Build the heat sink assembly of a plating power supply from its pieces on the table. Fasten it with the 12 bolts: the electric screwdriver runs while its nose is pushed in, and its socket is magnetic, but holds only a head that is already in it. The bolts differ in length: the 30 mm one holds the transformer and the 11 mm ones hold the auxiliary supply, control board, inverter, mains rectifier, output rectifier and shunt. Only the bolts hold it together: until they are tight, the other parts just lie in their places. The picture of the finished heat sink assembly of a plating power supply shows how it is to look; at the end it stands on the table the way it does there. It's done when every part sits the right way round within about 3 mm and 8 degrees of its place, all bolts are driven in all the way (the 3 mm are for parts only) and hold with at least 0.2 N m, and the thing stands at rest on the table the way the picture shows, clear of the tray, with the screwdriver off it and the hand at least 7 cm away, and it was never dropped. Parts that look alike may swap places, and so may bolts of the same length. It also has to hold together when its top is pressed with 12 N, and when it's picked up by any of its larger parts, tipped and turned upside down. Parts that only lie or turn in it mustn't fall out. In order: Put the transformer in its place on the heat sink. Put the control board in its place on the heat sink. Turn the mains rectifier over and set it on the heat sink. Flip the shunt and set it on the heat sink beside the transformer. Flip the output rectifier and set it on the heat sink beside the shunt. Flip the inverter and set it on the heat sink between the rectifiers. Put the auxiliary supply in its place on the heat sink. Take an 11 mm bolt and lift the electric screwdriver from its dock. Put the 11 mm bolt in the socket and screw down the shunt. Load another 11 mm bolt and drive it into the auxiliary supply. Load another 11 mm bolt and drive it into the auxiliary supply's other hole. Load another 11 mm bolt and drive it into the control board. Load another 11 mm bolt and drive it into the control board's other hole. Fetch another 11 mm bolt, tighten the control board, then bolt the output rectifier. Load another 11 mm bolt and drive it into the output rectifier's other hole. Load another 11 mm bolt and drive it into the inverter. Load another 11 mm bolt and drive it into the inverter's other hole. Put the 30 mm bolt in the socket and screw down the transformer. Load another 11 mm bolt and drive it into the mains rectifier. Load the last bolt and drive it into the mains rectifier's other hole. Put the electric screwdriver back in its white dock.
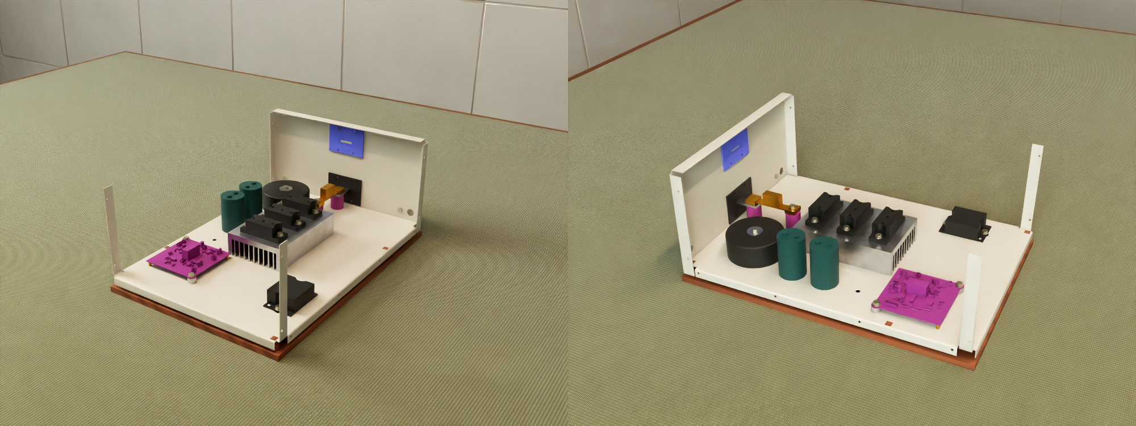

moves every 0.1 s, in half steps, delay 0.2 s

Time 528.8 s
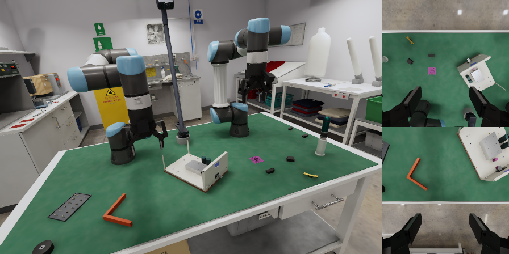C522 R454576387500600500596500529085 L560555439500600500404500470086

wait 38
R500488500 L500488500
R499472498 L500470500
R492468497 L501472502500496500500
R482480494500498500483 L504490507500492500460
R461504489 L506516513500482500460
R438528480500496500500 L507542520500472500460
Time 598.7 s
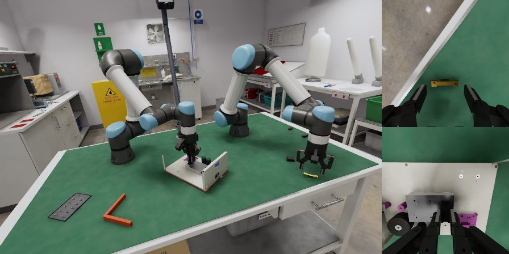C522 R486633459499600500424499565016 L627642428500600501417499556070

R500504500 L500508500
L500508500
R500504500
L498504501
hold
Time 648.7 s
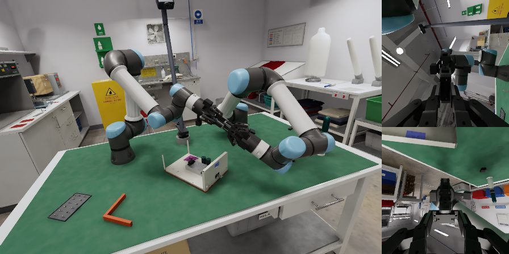C522 R528580446573549453554499584047 L531581444427450547459587528016

hold
hold
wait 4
L502500499
L515510490
L531522478
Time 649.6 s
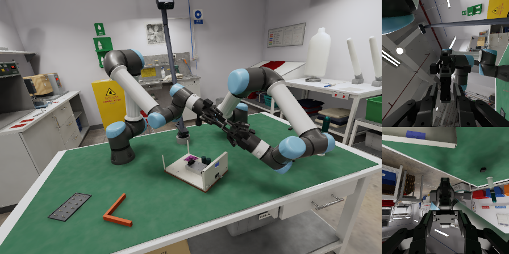C522 R528580446573549453554499584047 L531581444427450547459587528031

R491494505 L543528476
R482488510 L551530485497500497500
R479490513501500502500 L562530507491498489500
R478498511504500505500 L570532532484498482500
R475510508508500509500 L574528555480498477500
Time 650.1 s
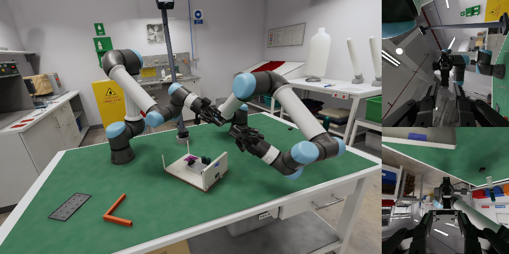C522 R526578447573549453554499584047 L541588440426453548461588526031

R474522507512502516500 L576526569478500474500
R474534504514502519500 L574524573477500470500
R474540501517502522500 L573522575477500470500
R476544500518502524500 L574520579474502470500
R477544498518502524500 L574520579474502470500
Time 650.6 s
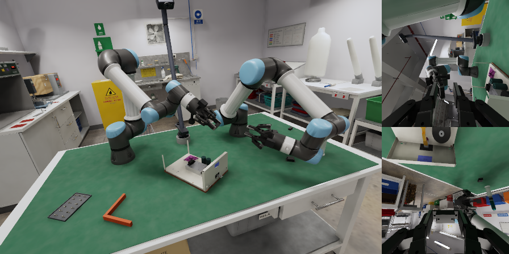C522 R519584449566562458555498583047 L562595456417479552481598508031

R479544500517502522500 L574520576474502470500
R479546500517504522500 L574520573475502471500
R479548500517504522500 L574522573477504470500
R476548500517502522500 L576526575475504469500
R477548498515502524500 L577524576475504469500
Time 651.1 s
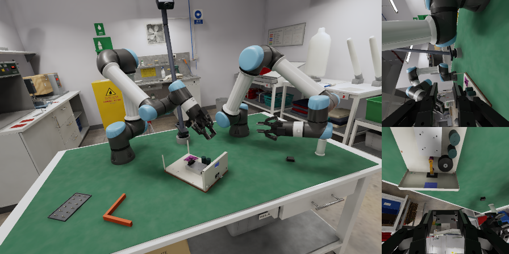C522 R513596449550581468558496581047 L582601477416512553506599487031

R479548497515504524500 L577522579477504470500
R477548498517504525500 L575522580477506470500
R477546498517504522500 L570522577477506470500
R477546498517504522500 L574522576477506470500
R479546497515504524500 L576522572477506470500
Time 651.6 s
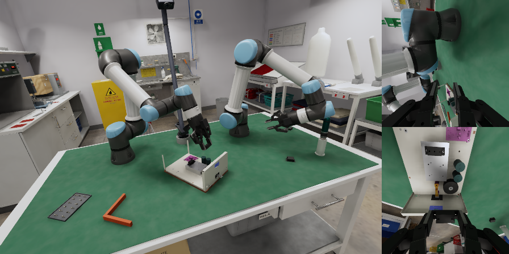C522 R507610449530593481561496579047 L603608498424545548531589466031

R480546496515502524500 L579524572477506470500
R480552496515502524500 L578524575478506469500
R483550496514504522500 L577524573478506469500
R482548497511504519500 L579524572478506469500
R486542499509502513500 L577520571481506469500
